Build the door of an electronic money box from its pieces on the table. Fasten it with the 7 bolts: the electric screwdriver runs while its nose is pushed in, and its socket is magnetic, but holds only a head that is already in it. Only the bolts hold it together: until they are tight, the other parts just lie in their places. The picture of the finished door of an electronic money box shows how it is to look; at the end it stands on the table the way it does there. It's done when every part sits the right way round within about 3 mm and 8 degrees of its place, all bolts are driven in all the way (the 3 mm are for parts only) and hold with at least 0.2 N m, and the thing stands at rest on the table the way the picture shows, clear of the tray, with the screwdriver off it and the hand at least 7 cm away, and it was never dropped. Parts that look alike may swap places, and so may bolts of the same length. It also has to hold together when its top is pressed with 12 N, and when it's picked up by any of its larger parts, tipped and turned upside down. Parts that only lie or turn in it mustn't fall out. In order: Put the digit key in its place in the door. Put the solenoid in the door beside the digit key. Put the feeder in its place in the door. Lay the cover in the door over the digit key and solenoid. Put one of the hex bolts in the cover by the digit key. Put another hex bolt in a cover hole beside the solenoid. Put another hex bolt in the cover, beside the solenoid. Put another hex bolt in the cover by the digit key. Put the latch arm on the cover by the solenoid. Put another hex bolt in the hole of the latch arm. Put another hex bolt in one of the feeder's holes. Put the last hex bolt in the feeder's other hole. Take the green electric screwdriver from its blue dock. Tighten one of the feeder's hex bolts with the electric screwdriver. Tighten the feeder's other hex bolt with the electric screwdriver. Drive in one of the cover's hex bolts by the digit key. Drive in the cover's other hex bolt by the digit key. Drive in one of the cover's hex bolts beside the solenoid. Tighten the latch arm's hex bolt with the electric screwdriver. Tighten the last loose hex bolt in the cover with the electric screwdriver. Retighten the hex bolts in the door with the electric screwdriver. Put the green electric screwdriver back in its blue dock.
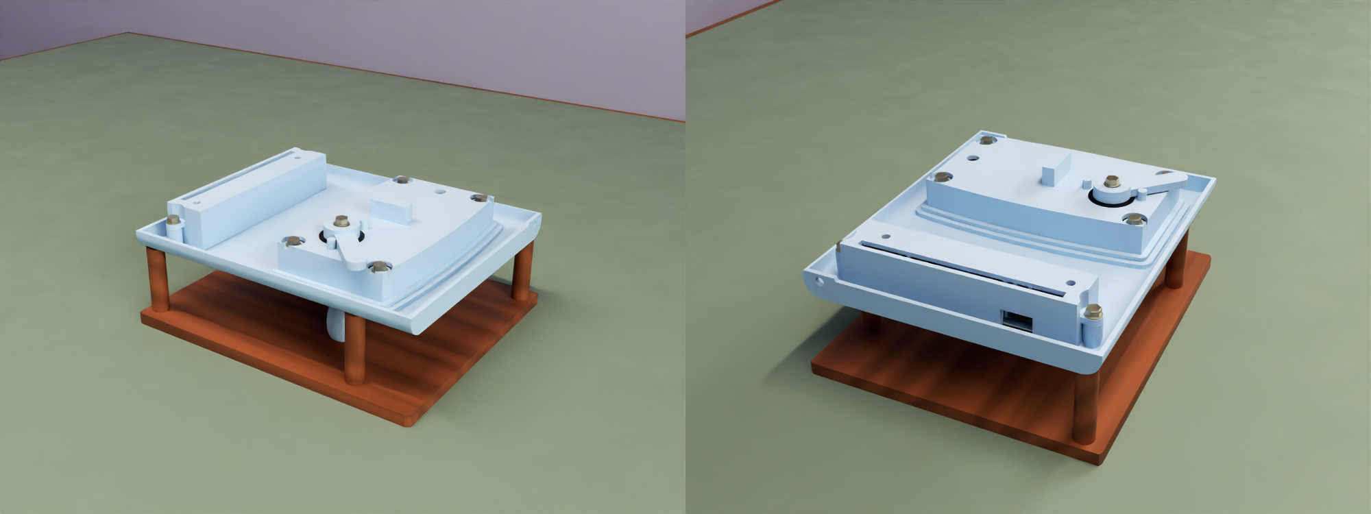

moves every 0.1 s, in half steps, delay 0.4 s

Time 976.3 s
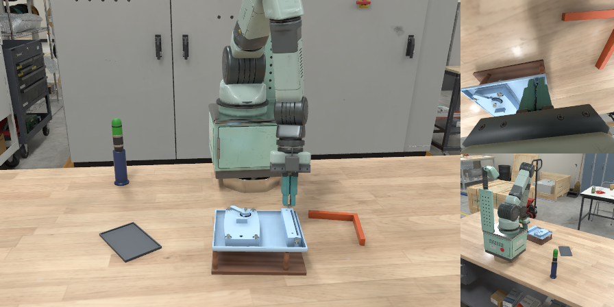C521 R539621485500596473600500499007e525484503

R500502502
R500504502
hold
hold
R500506500
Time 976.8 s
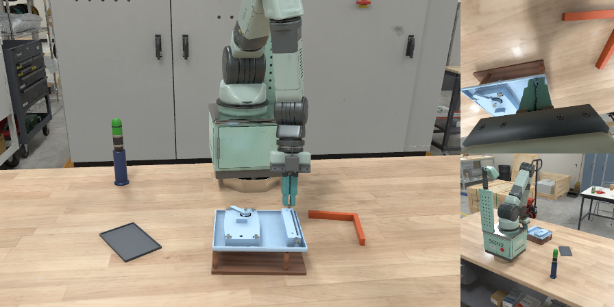C521 R539621485500596473600500499007e525484503

hold
hold
Re508502499
hold
hold
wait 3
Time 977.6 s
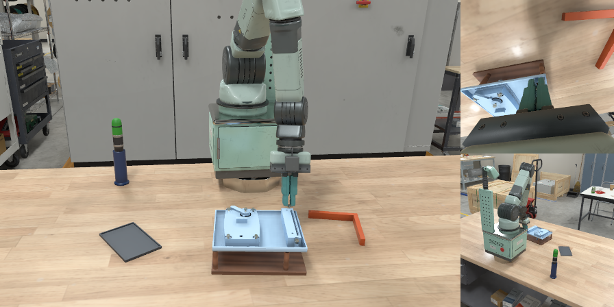C521 R539621485500596473600500499007e525484503

R500504500
hold
R498502500
hold
R498502502
R502502502
R500502500
hold
R500502500
R500504500
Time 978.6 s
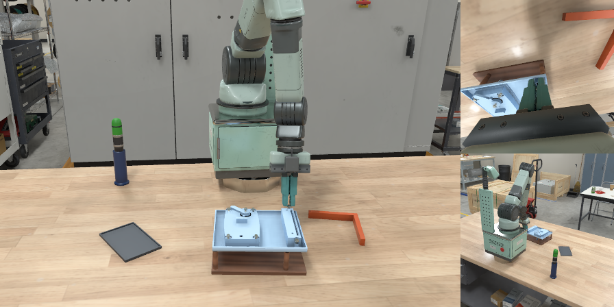C521 R538621485500596473600500499007e526484503

hold
R500502500
R500502500
R500504500502500498500
hold
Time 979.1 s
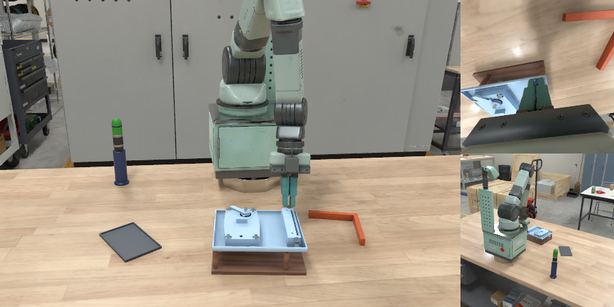C521 R539622485500596473600500499007e526485502

R502504500
hold
R500504500
R500504502502498500500
hold
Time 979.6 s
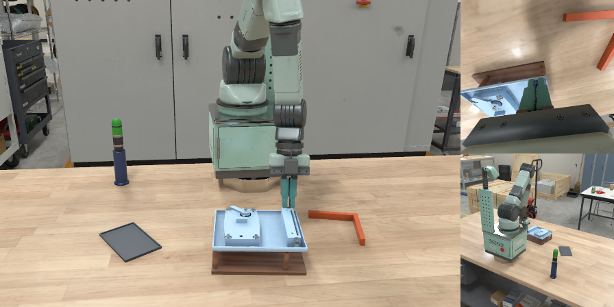C521 R538623485500597474600499499007e525485501

R502504502
hold
R500504500
hold
R500502500
R500500500500500500500
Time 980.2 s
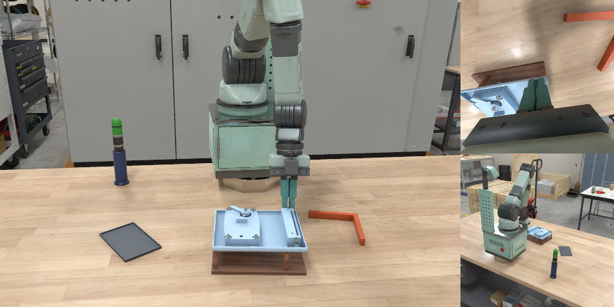C521 R538623485500597474600500500007e525486501

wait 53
R500500500500500500506
hold
hold
hold
R500498500
R500494500
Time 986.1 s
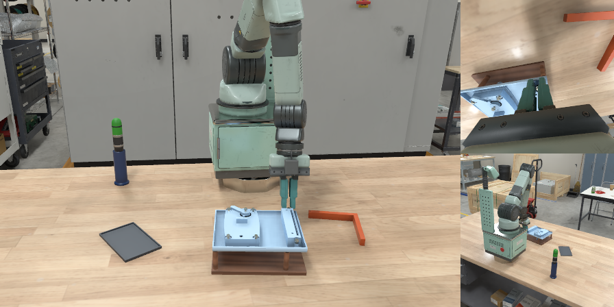C521 R538623485500597474600500500013e525486501

R496488500
R486482498
R470476497502500500503
R452474495
R432472493504498500506
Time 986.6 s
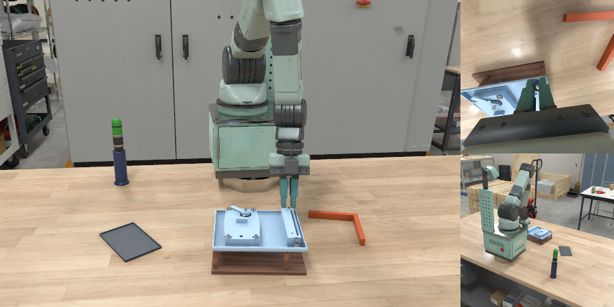C521 R538622485500597474600500500013e525485502

R412472492504498500500
R404472496504498500503
R397474501506498501500
R399478503506498501504
R397480507506498501500
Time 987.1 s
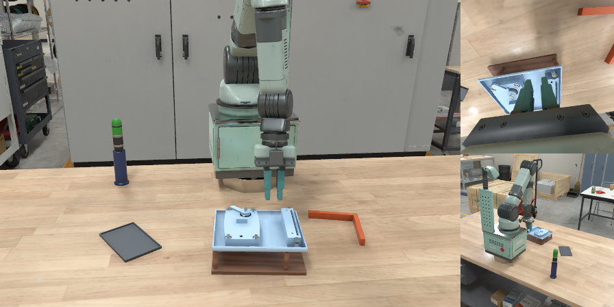C521 R527616484500597476600500501019e519479507

R398482513506498501503
R391480522506498501500
R394478529504498500504
R398476531504498500500
R402476534506498501503
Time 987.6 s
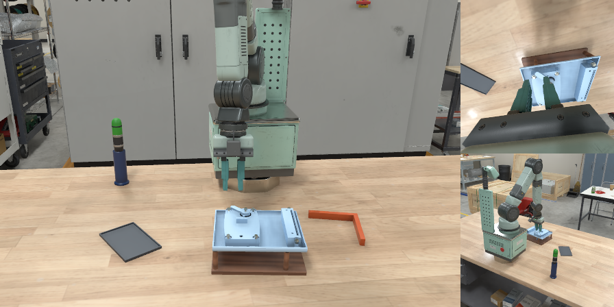C521 R501610485501598481600500502029e501473515

R403478538506498501500
R405478544506498501503
R406478548506498501500
R410478554506498501503
R411478563504498500500
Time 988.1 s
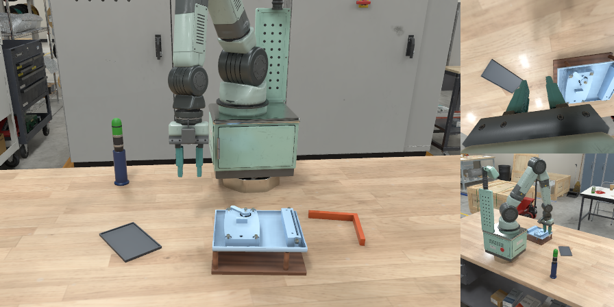C521 R474604493501599485600500505036e485470527

R414480571504498500504
R421480574506498501500
R427480579506498501503
R431478581506498501500
R434476585506498501503e496494538
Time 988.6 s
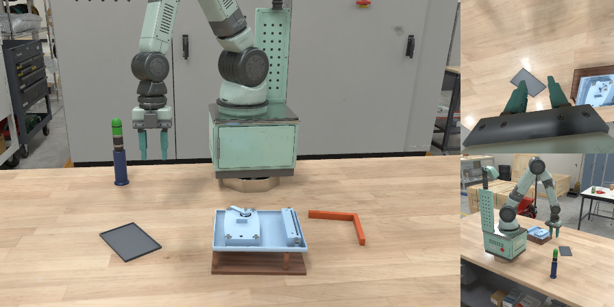C521 R450598507501599490600499506046e475468540

R434476589506498503500
R440480592504498500503
R443480596504498500500
R449482595506498501503
R454480592506498501500
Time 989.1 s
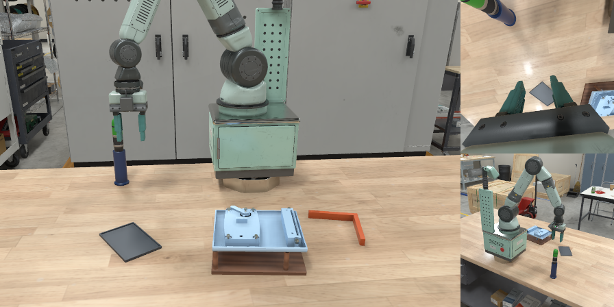C521 R432592528501600494600499509052e471466552

R459482584506498501500
R470486569
R478490554
R486490537502500502500
R494492521502498500505
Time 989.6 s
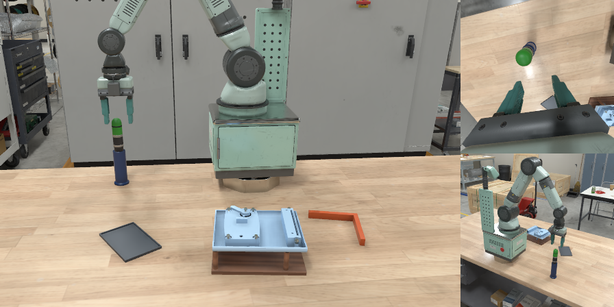C521 R419587552501600498599499510058e470466562

R499496510
R500500502500500500500
R500500500500502500497
hold
hold
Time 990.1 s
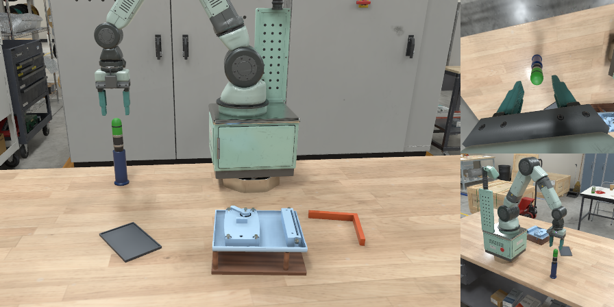C521 R414585563501600500599499512058e469466567

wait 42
R500502500500500500497
R500504498
R500508498500500500489
R498518498
R496528500500500500495
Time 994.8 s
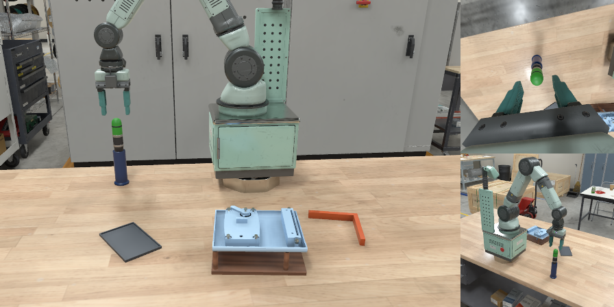C521 R414585563501600500599499511060e469466567

R496536500
R498538502
R500532500
R502522500
R502514500
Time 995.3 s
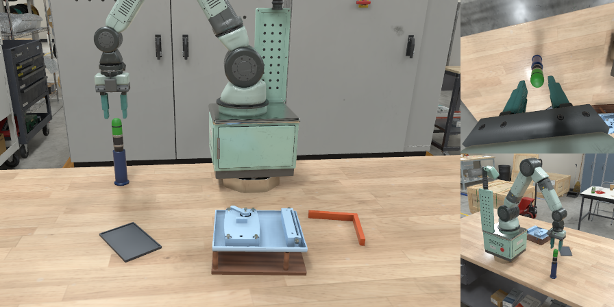C521 R414588563501600500599499511044e466467567

R502508500500500502503
R500504500
hold
R500500500500500500496
R500500500500500500460
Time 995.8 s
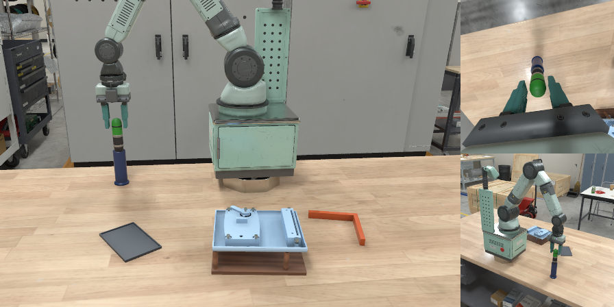C521 R414595563501600500599499511044e461470566

R500500500500500500460
R500500500500500500469
hold
hold
hold
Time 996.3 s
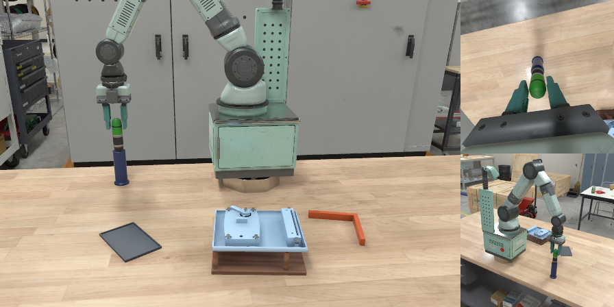C521 R414596563500600500599500511032e461470566

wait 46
R500498500
R500496500
R500486500
R500474500
R500456500
R500442500
R500428498
R502420496
R505420489500502500500
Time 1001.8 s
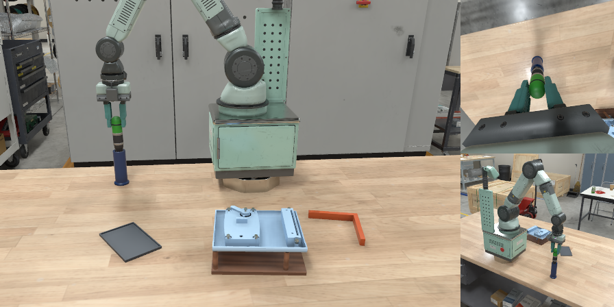C521 R414593563500600500599500511031e463469566

R508422481500504500500
R522434468500510500500
R535450454500514498500
R547464437496520496500
R550476427498524498500
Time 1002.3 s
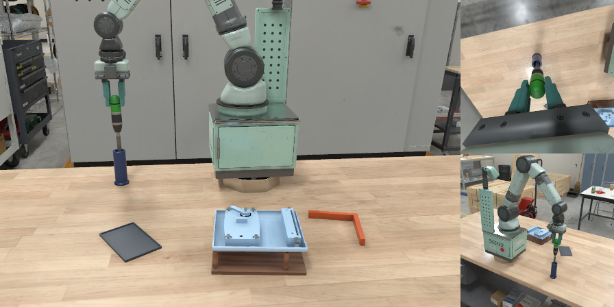C521 R415576562500600500599500511031e476463567

R554482415500526500500
R554486409500528500500
R556488408500528500500
R554492409500528500500
R556492412500530500500
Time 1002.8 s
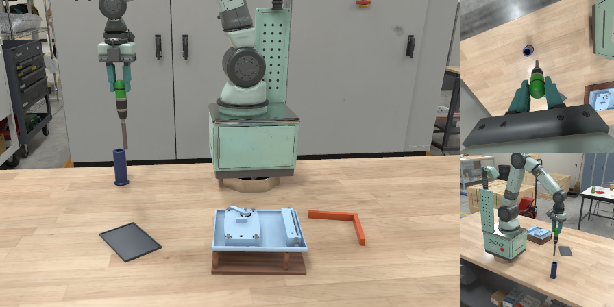C521 R425563547500600500600500494031e491458563

R558492416500530500500
R561492420500530500500
R565494421500532500500
R573492423500532500500
R576490428500532500500
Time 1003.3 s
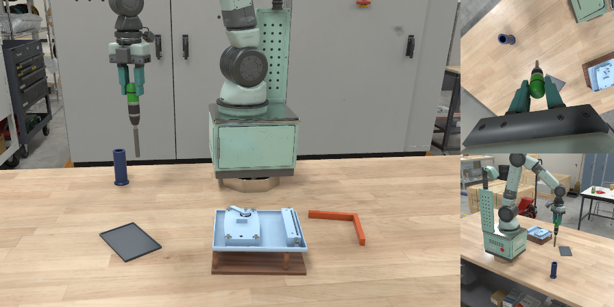C521 R439561524500600501595500469031e497457560

R582494434500532500500
R585498439498532500500
R588504447498532500500
R590508451500532500500
R593512456500532500500
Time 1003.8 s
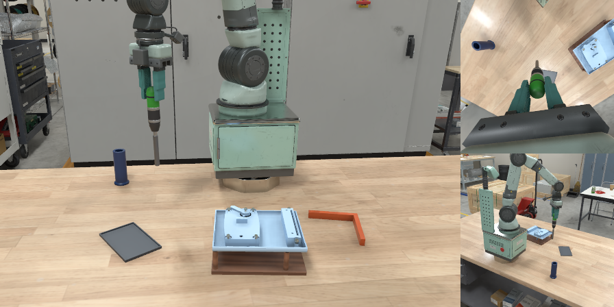C521 R455559506500600501584500446031e500457557

R595514458500530500500
R600514465500532500500
R599512475500532500500
R601512481500530500500
R600516485500530500500
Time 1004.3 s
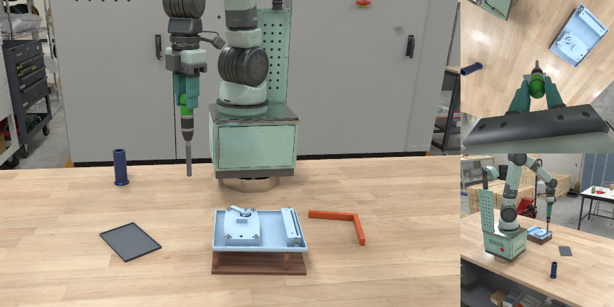C521 R478561492500600501566501425031e503457555

R598522489500530500500e503504476
R600528491500530500500
R596528490500530500500
R592526490498528500500
R579522491498524500500
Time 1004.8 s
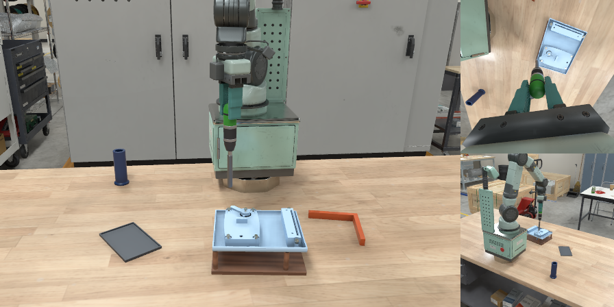C521 R504565485500600501543501410031e506457550

R567518491500520500500
R549512493500516500500
R534508498500510498500
R516504500500504498500
R506500501500502500500
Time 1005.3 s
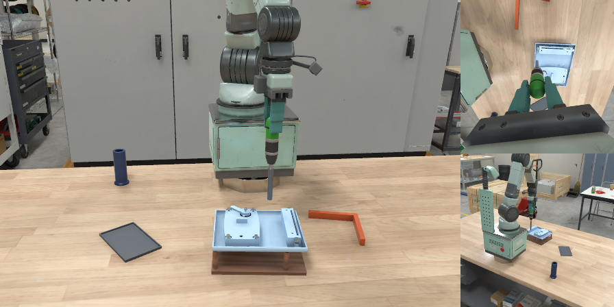C521 R528572483499600500520500402031e508460541

hold
R500498500
hold
hold
hold
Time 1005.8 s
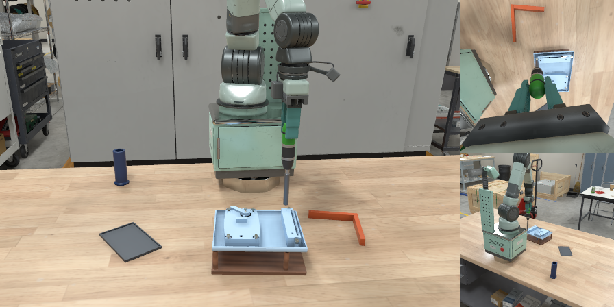C521 R536574482500600501512501401031e510461536

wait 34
R502498500
R506498501
R512498501500500502500
R516498504
R514498504500500502500
R510498503
R504498500
hold
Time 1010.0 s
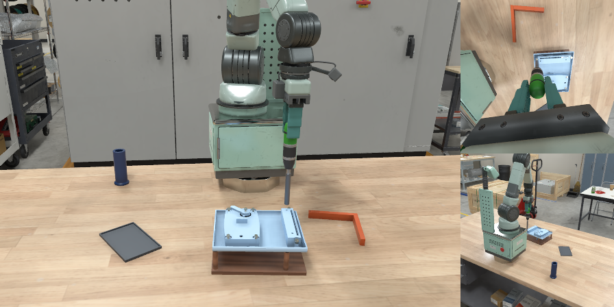C521 R537574482499600501511501401031e510461536

hold
hold
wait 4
R500500500
R500502500
R498506500
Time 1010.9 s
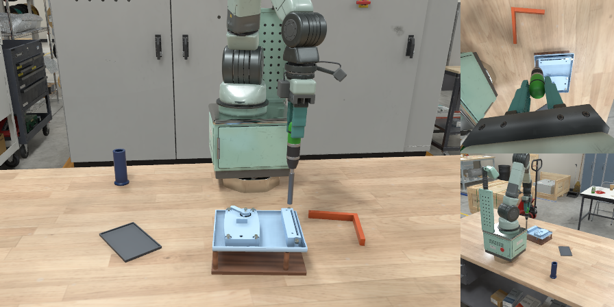C521 R539574483498600501511501401031e511461536

R498506500
R500506500
R500506498
R500506498
R500506500
R500506502
R500506500
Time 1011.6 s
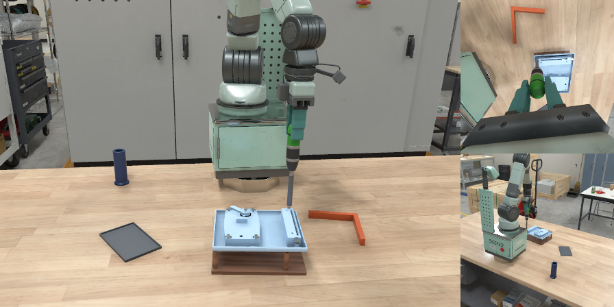C521 R539575483499600501511501401031e511462535

R500506500
R500506500
R500508500
hold
R500504500
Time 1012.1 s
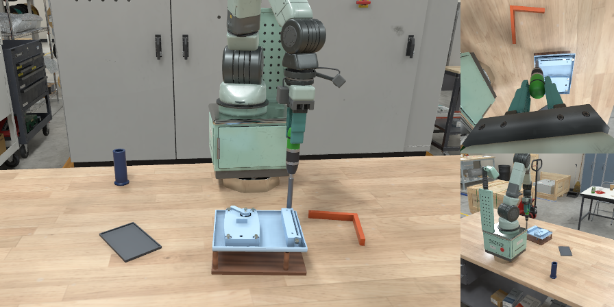C521 R539577483498600500511501401031e511462533

hold
hold
hold
R500506502
hold
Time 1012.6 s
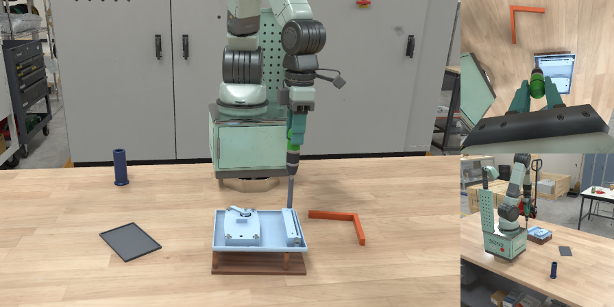C521 R539578482499600501511501401031e511462533

hold
hold
hold
hold
hold
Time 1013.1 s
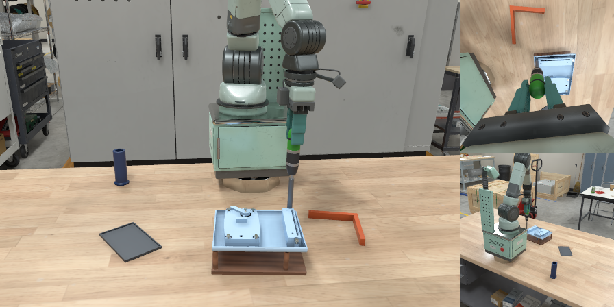C521 R539578483499600501511501401031e511462533

hold
hold
Re545496513
hold
hold
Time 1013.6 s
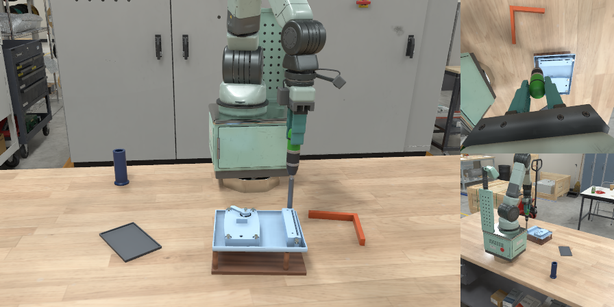C521 R539578483499600500511501401031e511462533

hold
R498506500
R496506502
R494508501
hold
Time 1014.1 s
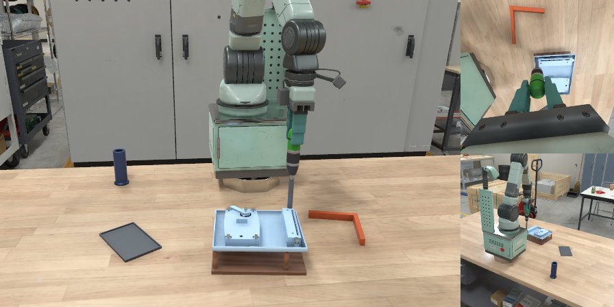C521 R539578483499600501512501401031e517462535

hold
hold
hold
R498508502
hold
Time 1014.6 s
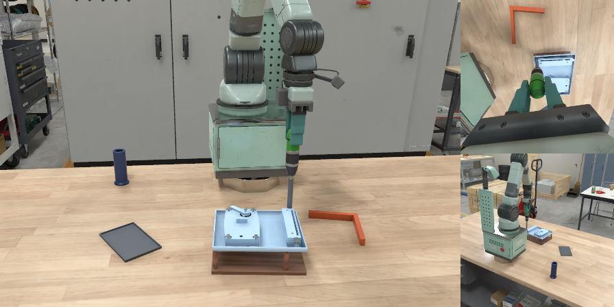C521 R539578483500600500512501401031e517462535

hold
hold
hold
R498508502
hold
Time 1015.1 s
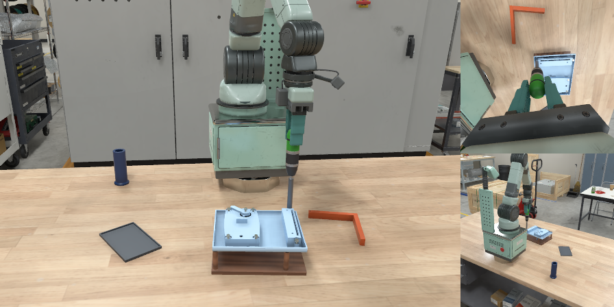C521 R539578483499600500512501401031e517462535

hold
hold
hold
hold
hold
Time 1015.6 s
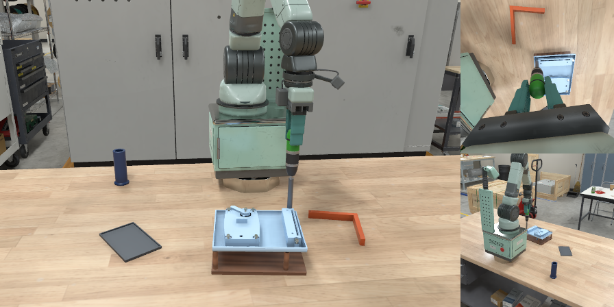C521 R539578483500600500511500401031e517462535

hold
hold
hold
hold
hold
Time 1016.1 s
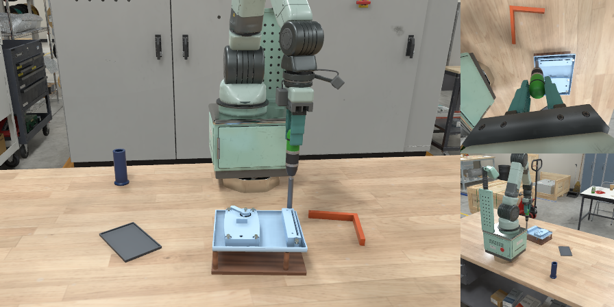C521 R539578483500600500512500401031e517462535

hold
hold
hold
hold
hold
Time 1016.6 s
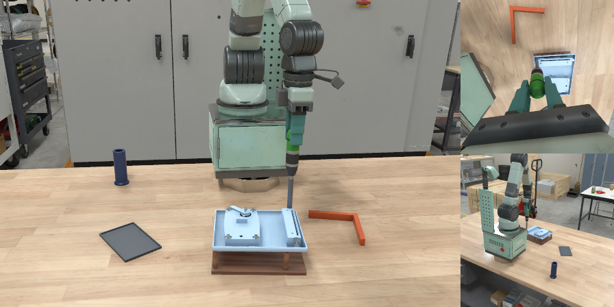C521 R539578483499600500511500401031e517462535

hold
hold
hold
hold
hold
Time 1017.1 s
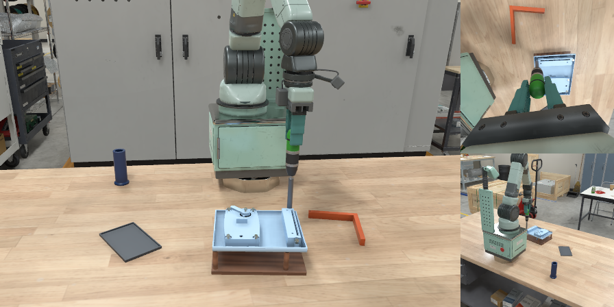C521 R539578483499600500512500401031e517462535

hold
hold
hold
hold
hold
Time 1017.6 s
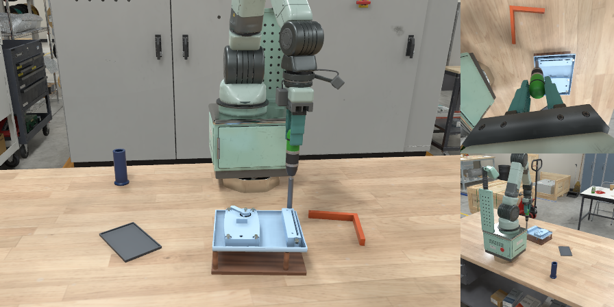C521 R539578483499600500511500401031e517462535

Re543500509
hold
hold
hold
hold
